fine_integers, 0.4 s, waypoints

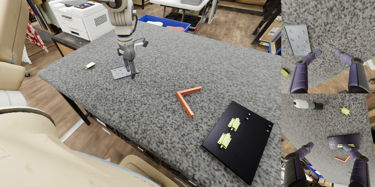R 393 -371 311, 34 1 -94, -82 50 -29, 80, tips 0 -49 146, 0 48 146. L 423 302 101, 4 -2 -100, -55 -84 0, 36, tips 0 27 146, 0 -26 147. Base. Head 33 51. Camera 102 39 460, 53 34 -78, 54 -84 0
39313,-37098,31094,-14160,24450,-2401,8044,0,-4862,14589,0,4842,14629,42306,30168,10092,30028,-8910,626,3571,0,2670,14626,0,-2562,14659,0,0,0,5685,8913

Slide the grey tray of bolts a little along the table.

39346,-36763,31201,-14162,24448,-2412,8132,0,-4939,14596,0,4891,14637,42330,30441,9983,30013,-8900,626,3645,0,2698,14560,0,-2626,14628,96,10702,-5,5673,8911
